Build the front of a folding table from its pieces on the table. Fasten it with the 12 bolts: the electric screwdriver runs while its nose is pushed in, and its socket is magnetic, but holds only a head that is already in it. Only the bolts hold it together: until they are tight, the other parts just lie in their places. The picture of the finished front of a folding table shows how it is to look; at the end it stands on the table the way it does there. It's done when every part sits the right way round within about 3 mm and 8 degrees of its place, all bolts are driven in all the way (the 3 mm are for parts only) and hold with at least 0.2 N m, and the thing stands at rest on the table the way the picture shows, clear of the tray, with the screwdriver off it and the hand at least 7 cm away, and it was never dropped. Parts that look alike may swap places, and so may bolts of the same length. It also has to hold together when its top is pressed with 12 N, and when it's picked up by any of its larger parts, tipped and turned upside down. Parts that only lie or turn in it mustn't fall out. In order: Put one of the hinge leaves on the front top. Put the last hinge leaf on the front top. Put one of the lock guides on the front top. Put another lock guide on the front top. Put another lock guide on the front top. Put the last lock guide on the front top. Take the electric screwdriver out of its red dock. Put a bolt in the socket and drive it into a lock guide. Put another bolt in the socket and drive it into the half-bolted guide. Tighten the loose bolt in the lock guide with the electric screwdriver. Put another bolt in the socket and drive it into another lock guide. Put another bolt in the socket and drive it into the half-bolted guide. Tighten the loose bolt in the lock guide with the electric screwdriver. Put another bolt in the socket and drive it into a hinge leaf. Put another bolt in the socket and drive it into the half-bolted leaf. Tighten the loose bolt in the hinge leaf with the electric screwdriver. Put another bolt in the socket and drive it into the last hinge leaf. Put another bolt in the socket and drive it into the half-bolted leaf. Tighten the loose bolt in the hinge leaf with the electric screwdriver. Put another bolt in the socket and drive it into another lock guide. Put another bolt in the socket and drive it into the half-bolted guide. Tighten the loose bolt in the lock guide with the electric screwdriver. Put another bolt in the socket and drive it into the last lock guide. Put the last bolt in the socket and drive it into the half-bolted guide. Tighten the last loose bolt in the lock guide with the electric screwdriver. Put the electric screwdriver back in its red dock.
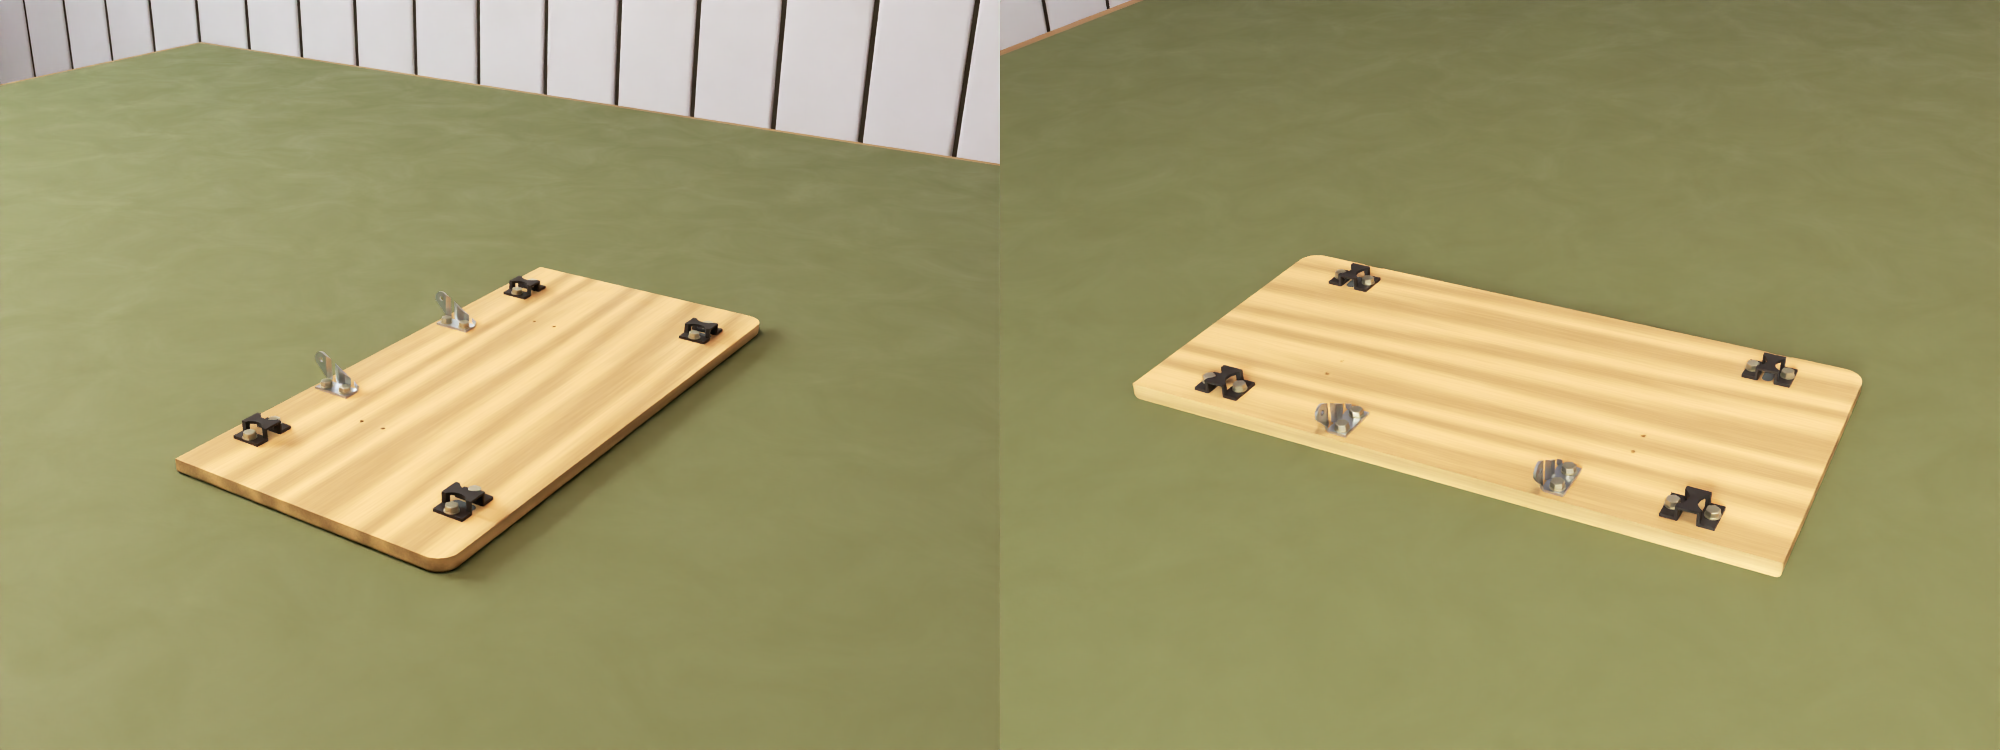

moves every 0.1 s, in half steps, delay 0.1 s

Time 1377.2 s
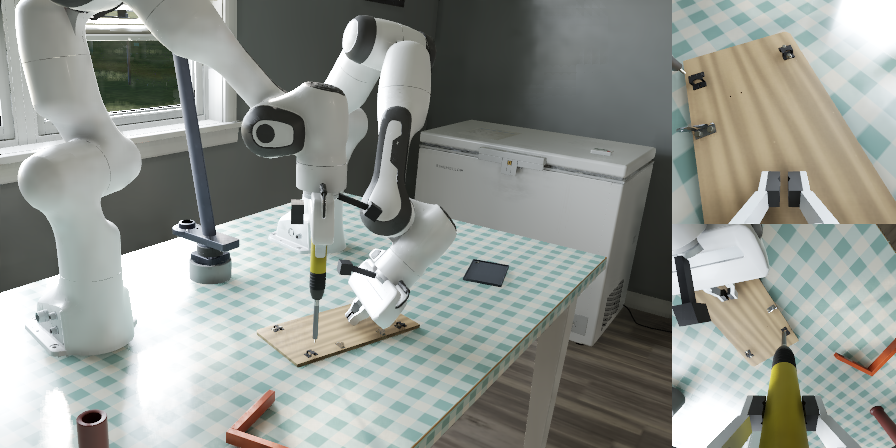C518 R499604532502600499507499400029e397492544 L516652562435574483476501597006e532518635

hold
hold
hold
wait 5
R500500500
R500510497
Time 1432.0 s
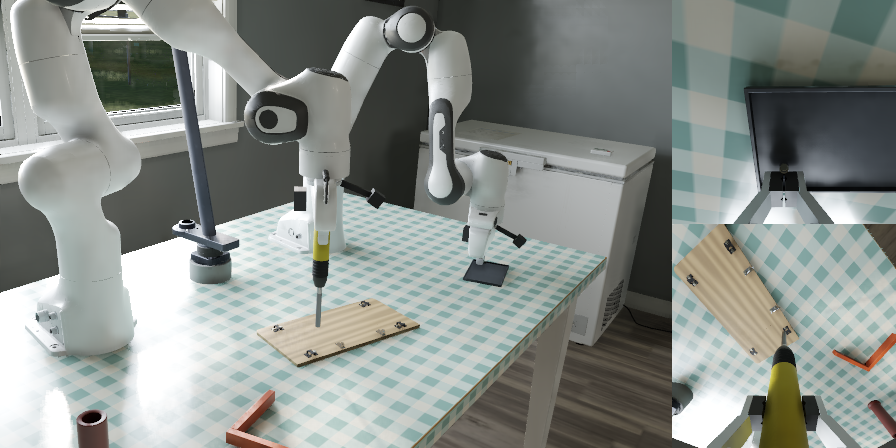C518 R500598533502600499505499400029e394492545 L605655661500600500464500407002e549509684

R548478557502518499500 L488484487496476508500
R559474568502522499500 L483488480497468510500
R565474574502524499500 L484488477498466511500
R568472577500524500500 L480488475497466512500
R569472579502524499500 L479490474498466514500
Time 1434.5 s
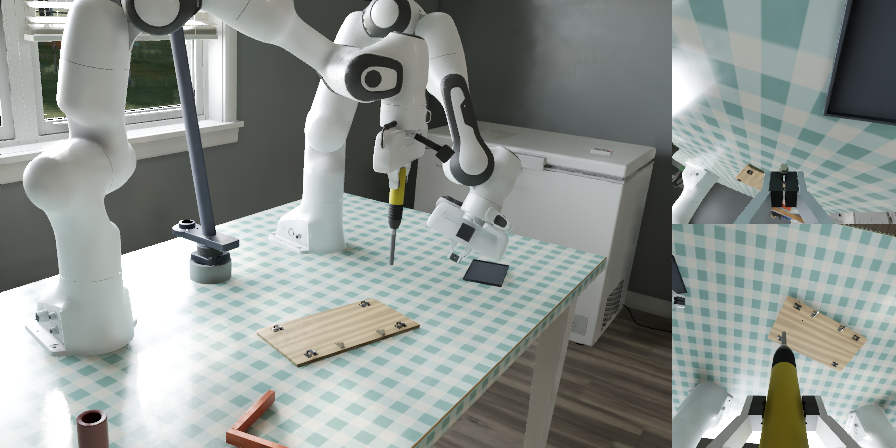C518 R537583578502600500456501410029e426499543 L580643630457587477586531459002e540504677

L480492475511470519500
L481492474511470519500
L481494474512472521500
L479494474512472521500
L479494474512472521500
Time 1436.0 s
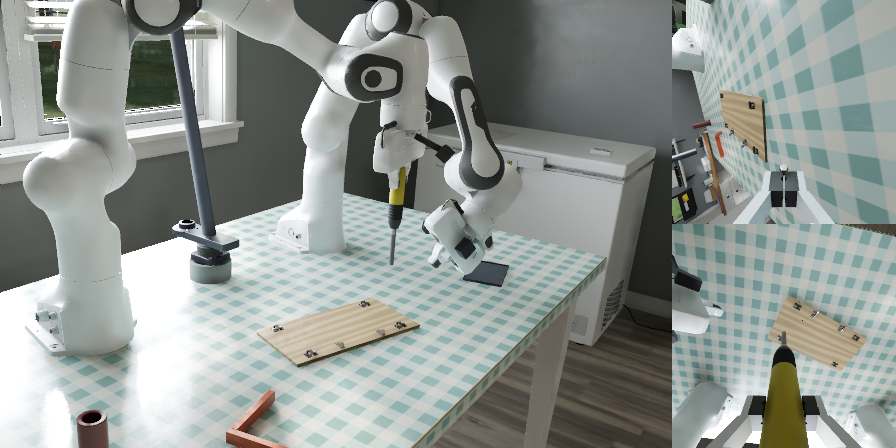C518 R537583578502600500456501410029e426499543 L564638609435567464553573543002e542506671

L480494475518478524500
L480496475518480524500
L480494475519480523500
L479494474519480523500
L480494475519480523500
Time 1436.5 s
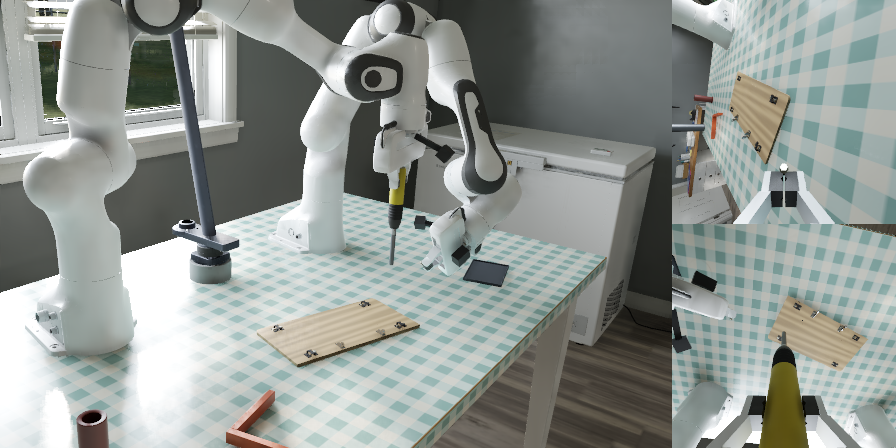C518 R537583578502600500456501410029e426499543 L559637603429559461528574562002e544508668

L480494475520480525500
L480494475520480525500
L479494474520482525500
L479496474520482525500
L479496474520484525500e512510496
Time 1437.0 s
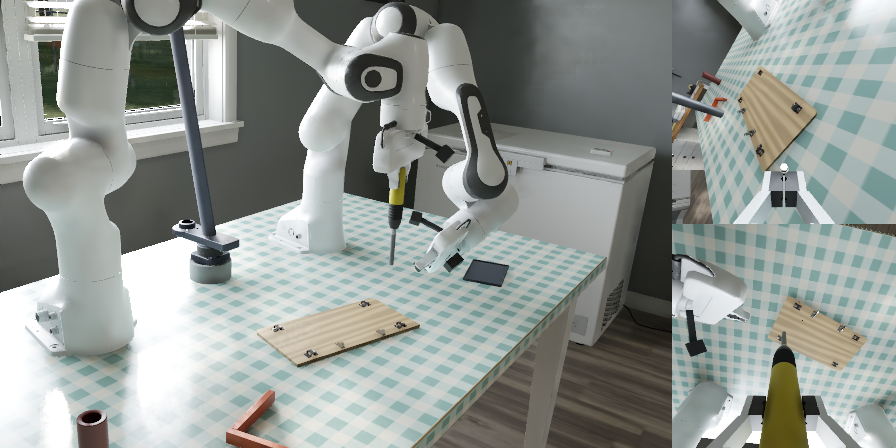C518 R537583578502600500456501410029e426499543 L553635595424550458496561579002e546510666

L478496476523484525500
L480494475523484525500
L480494475521486526500
L478496476521486526500
L478498476523486525500
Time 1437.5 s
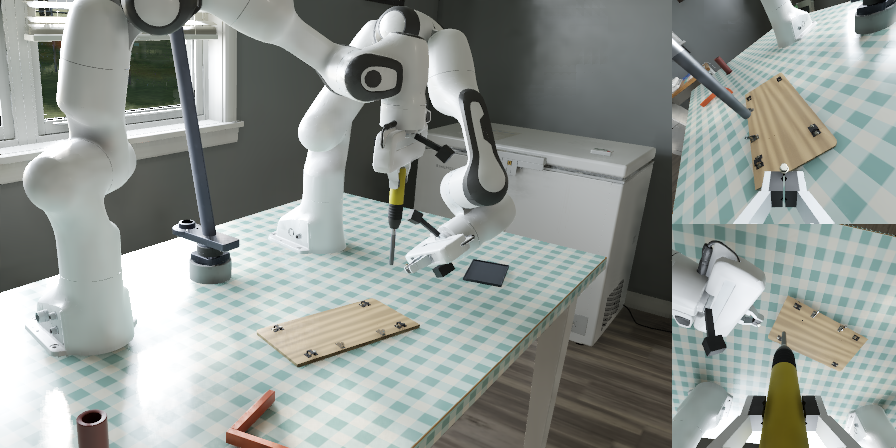C518 R537583578502600500456501410029e426499543 L547634588420540456472540587002e549513664

L477496475523488525500
L477496475523490525500
L479496478521490522500
L483498483517490520500
L483500487514492517500
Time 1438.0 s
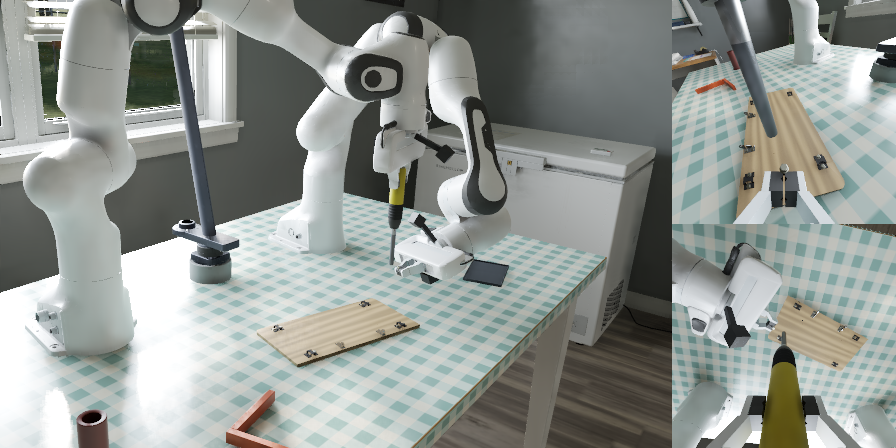C518 R537583578502600500456501410029e426499543 L542633582417531454457515589002e551516660

L486502491512496513500
L490500493
L493502497501498502500
L496500498
hold
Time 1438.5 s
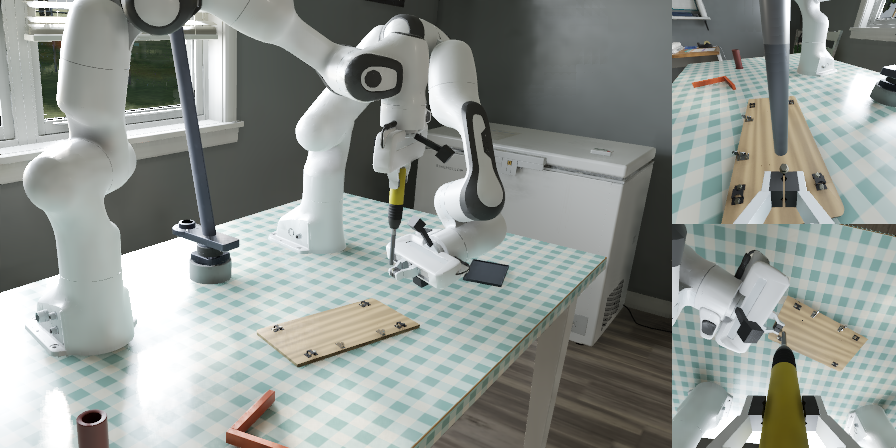C518 R537583578502600500456501410029e426499543 L538633579416526453452501587002e552517659

hold
hold
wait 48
R500500500500508500500
R501502502500522500500
R502504503500534500500
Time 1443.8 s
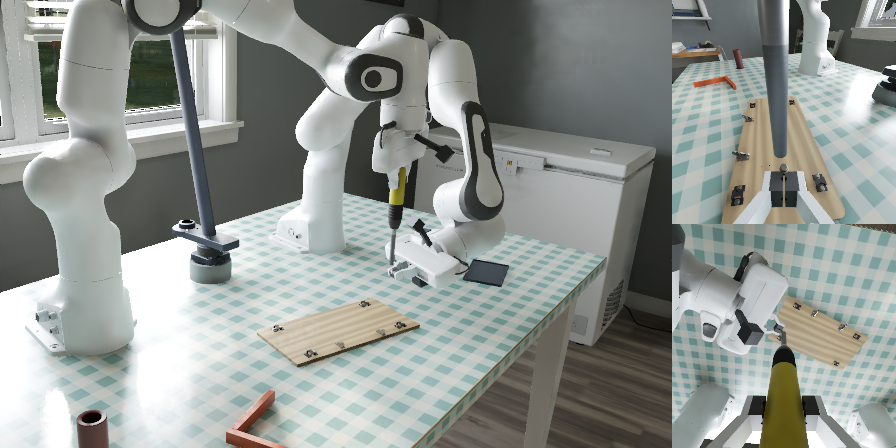C518 R537583577502600500452501412029e426499543 L538633579416527453451501587002e551517659

R504504505500540500500
R505504506500542500500
R504504505500536500500
R501504502500526500500
R501502502500514500500
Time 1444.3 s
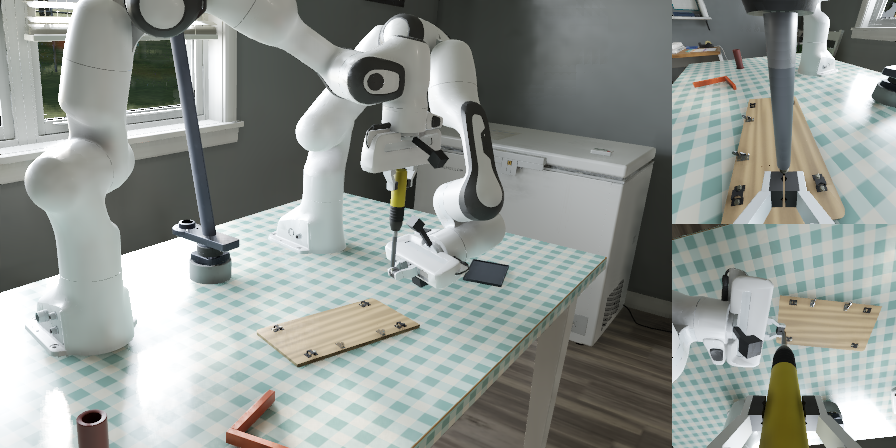C518 R538585579501600499425501434029e427500544 L538633579416527453451501587002e551517659

hold
R500498500
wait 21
R500502500
R500504500
R500504500
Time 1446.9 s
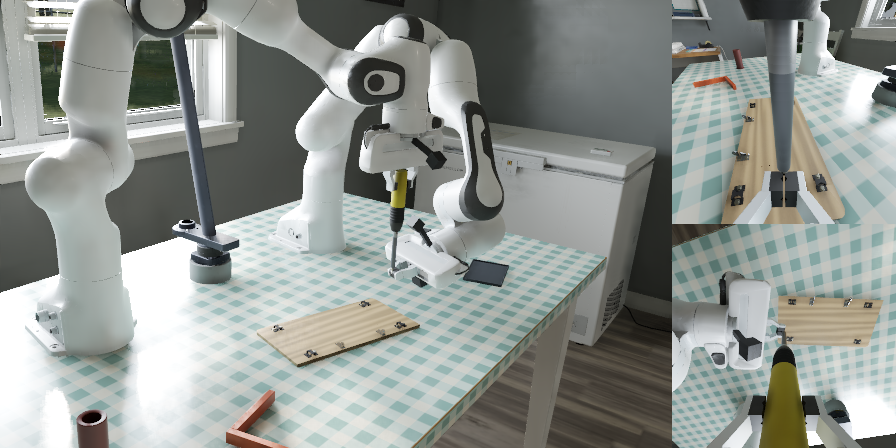C518 R538585579501600499422501437029e428500544 L538633579416527453451501587002e551517659

R500502500500502500500
R500502500500508500500
R500502500500512500500
R500500500500514500500
R500500500500514500500
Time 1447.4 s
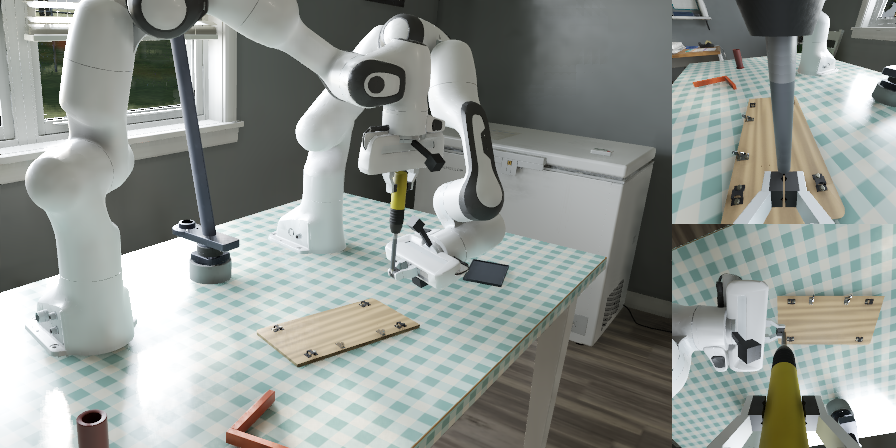C518 R538586579501600499419500441029e428500544 L538633579416527453451501587002e551517659

R500500500500514500500
R500500500500514500500
R500500500500514500500
R500500500500514500500
R500498500500512500500
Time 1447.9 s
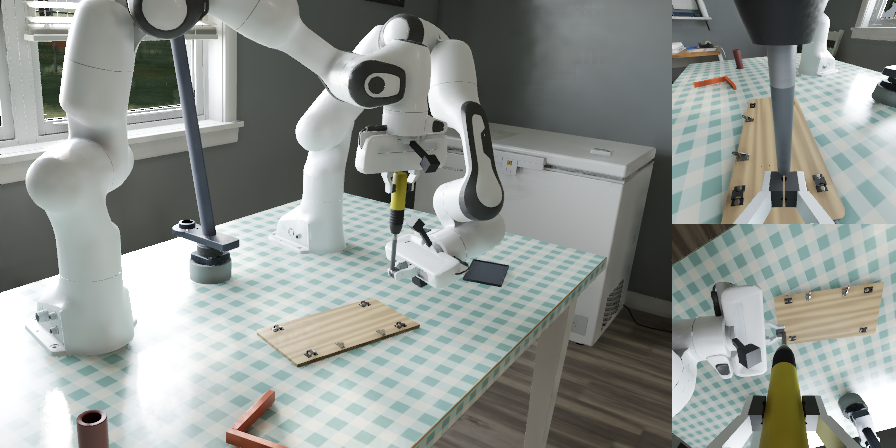C518 R538586579501600499412500452029e428500544 L538633579416527453451501587002e551517659

R500498500500512500500
R500498500500514500500
R499498498500512500500
R500498500500504500500
R500498500500494500500
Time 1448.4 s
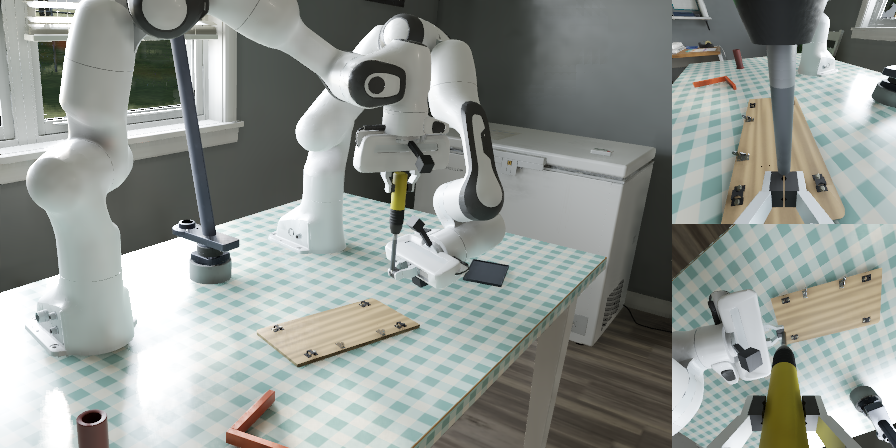C518 R538587579501600499407500463029e428500544 L538633579416527453451501587001e551517659

R500500500500490500500
R500500500500492500500
hold
hold
hold
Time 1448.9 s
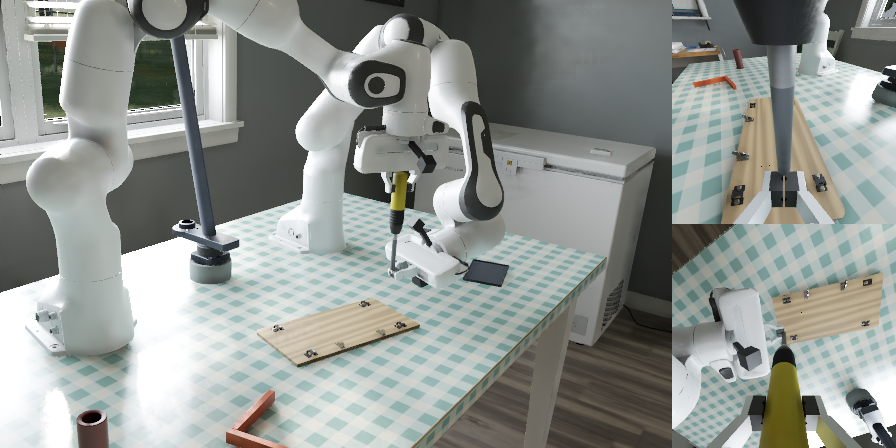C518 R538587579501600499409500459029e428500544 L538633579416527453451501587002e551517659

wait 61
R500498500 L500500500500500500514
L500500500500500500510
R500496500
hold
R500496500
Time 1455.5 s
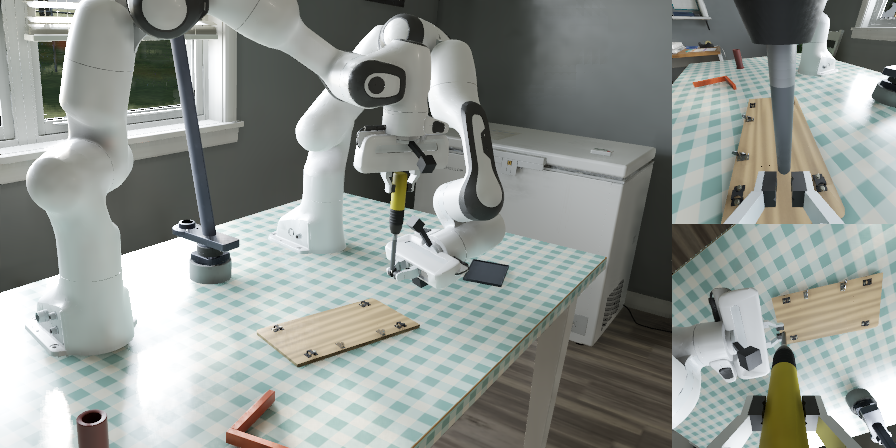C518 R538586579501600499409500459029e428500544 L538633579416527453451501587012e551517659

R496496498
R492494496
R487494492500498500500
R477494485500494500500 L501500502
R462496468500490500500 L505500504
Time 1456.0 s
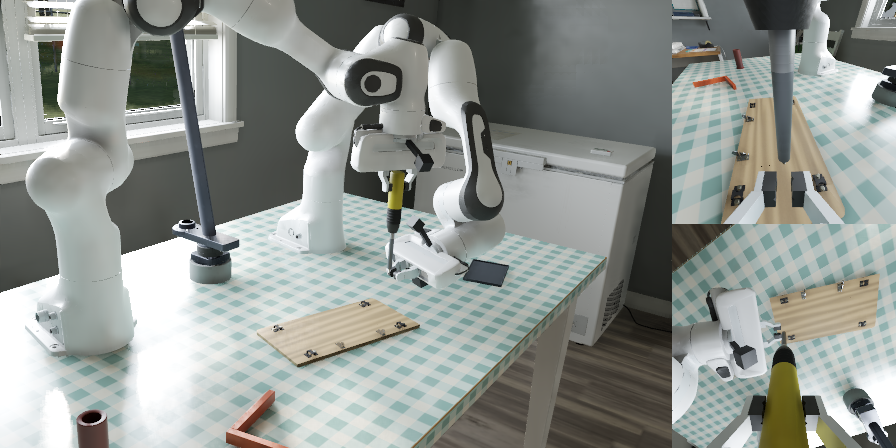C518 R535586577501600499410500457029e426499544 L538633579416527453451501587012e551517659

R448502449500486500500 L509502506
R438512431500482500500 L516506508500500497500
R433516420498478501500 L513512505504500492500
R430520417498476501500 L496524495511498485500
R430522417500476503500 L471532484515496477497
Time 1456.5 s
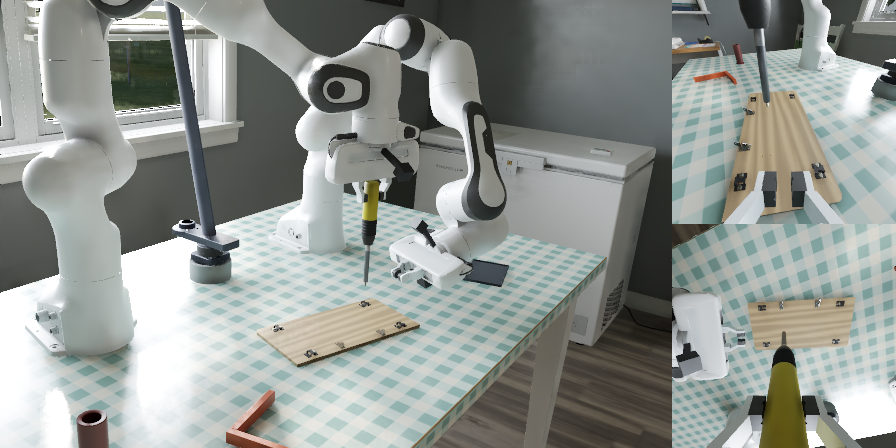C518 R521588561502600499418501443029e412494544 L540635581417531453451501587012e552517659

R432526416500478503500 L455536475518494470505
R435528413498478501500 L449536470520494466500
R437530415498478501500 L443534469522494465500
R440532420498478501500 L445532471520494466500
R447530430498482501500 L451532473518496470500
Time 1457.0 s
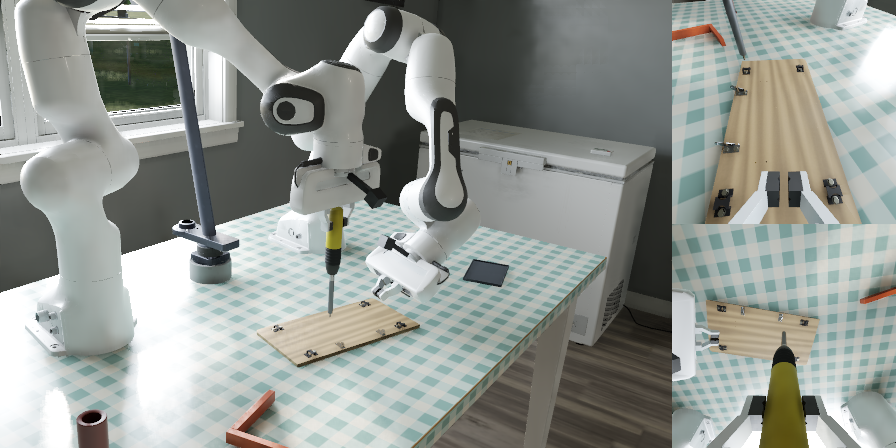C518 R504596539501600499433500426029e397492544 L529644574431558457447499585007e542513652

R456528445498486501500 L460532479516496474500
R472522468500490500500 L472528485512496479500
R487518485500494500500 L483524493507498485500
R496512495 L492518499
R499508498 L496510501500500497500
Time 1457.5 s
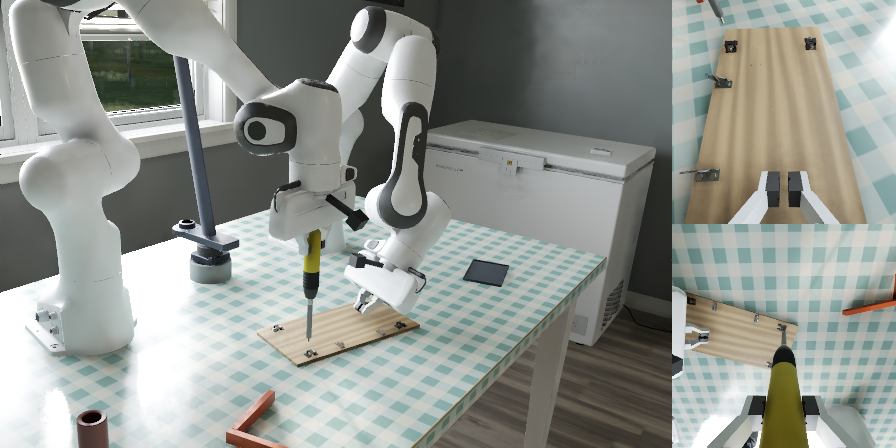C518 R496603528502600499441500420029e393492543 L521652570444574462444500583007e536514643

hold
hold
L500500500
hold
hold
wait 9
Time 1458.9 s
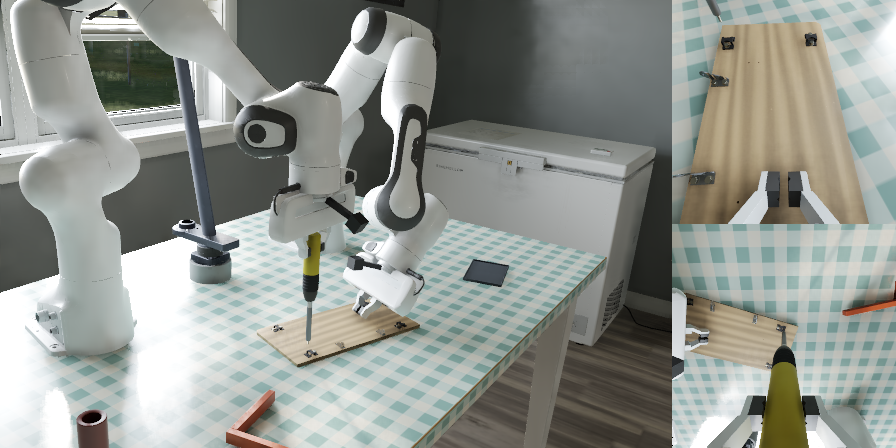C518 R496604528502600499441500420029e394492543 L521652570445574462444501583007e537515643

hold
hold
hold
hold
hold
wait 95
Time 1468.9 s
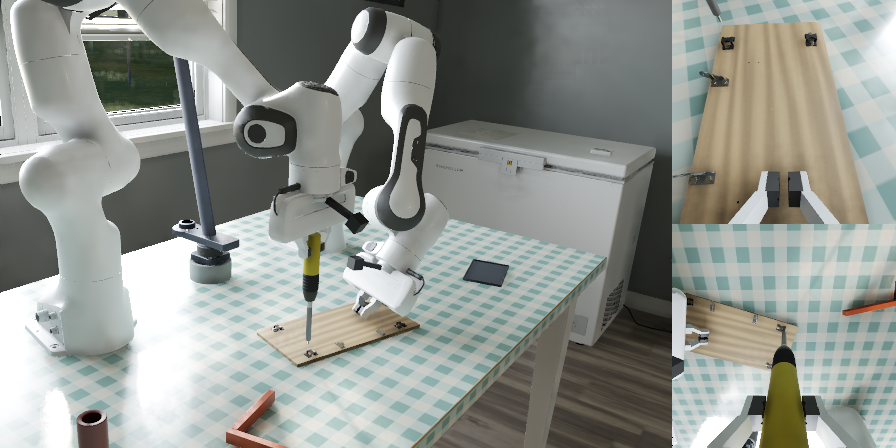C518 R496604528502600499441500420029e394492543 L521652570445574462444501583007e537515643

hold
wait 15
R500504500
R500518500
R500532500
R500526500
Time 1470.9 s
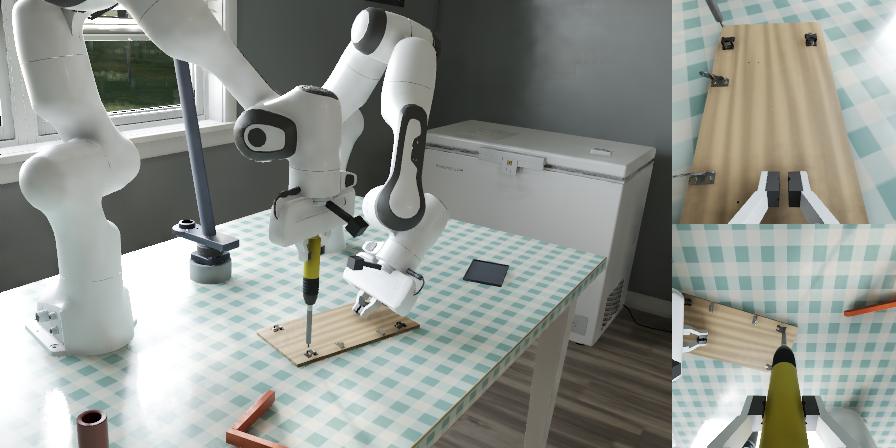C518 R496606528501600499441500420029e395492543 L521652570445574462444501583007e537515643

R500510500
hold
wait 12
R499498498500498500500
hold
hold
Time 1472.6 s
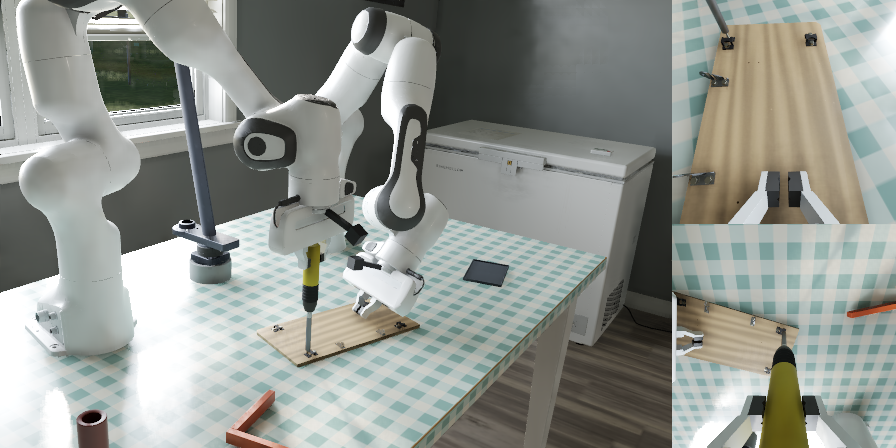C518 R496609528501600499441500419029e398492542 L521652570445574462444501583007e537515643

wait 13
R500500500
R500504500
R500508500
hold
hold
R500498500
